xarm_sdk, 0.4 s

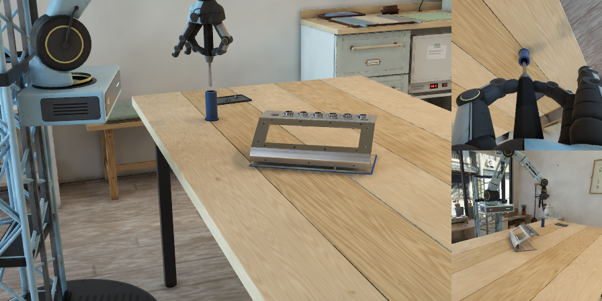R 435 470 221, 0 9 -100, -87 49 5, 21, tips 0 -26 158, 30 106 171, 0 19 160, -30 94 176. Camera 408 -1680 579, 3 95 -31, 100 -4 -3
arm.set_servo_cartesian([434.7, 470.0, 220.5, 177.1, 4.6, -119.8])
arm.set_gripper_position(120)
arm.move_thumb(0.0, -25.8, 157.7)
arm.move_index(30.3, 106.5, 171.2)
arm.move_middle(0.0, 18.9, 159.9)
arm.move_ring(-30.3, 94.4, 176.2)

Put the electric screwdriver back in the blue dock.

arm.set_servo_cartesian([435.3, 469.9, 186.3, 177.1, 4.6, -119.8])
arm.set_gripper_position(36)
arm.move_thumb(0.0, -12.9, 151.9)
arm.move_index(30.3, 106.3, 171.3)
arm.move_middle(0.0, -1.5, 148.3)
arm.move_ring(-30.3, 95.3, 176.0)
